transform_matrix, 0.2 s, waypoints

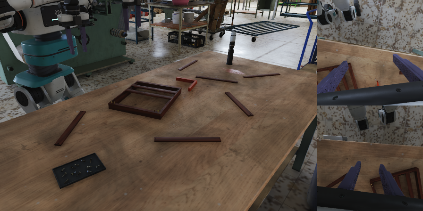R 351 -109 253, 0 0 -100, 38 92 0, 52. L 408 310 304, 0 0 -100, 0 100 0, 128. Base. Camera 1181 -967 559, -38 80 -47, 90 43 0
right matrix: -0.925 0.381 -0.004 0.351 0.381 0.925 -0.002 -0.109 0.003 -0.004 -1.000 0.253; gripper: 0.052
left matrix: -1.000 -0.002 0.003 0.408 -0.002 1.000 0.000 0.310 -0.003 0.000 -1.000 0.304; gripper: 0.128
base: 0.000 0.000 0.000

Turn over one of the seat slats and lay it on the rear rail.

right matrix: -0.867 0.498 -0.001 0.368 0.498 0.867 -0.010 -0.138 -0.004 -0.009 -1.000 0.222
left matrix: -1.000 -0.002 0.003 0.407 -0.002 1.000 0.002 0.310 -0.003 0.002 -1.000 0.304
base: 0.001 0.000 0.000
